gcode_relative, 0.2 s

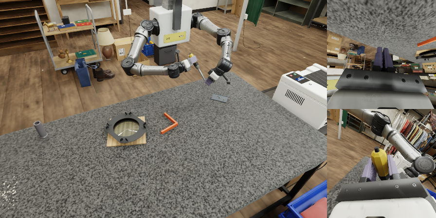R 500 -87 296, -20 97 16, 79 7 61, 30. L 614 -21 161, -36 -32 -87, 55 -83 7, 3. Base. Camera 1556 -838 942, -68 34 -65, 44 90 0

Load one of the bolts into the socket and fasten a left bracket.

T1 G91 G1 X0.0 Y0.0 Z0.0 A0.0 B0.0 C0.0 S0.0
T2 G91 G1 X-0.9 Y-0.1 Z1.5 A-0.5 B-0.2 C0.5 S0.0
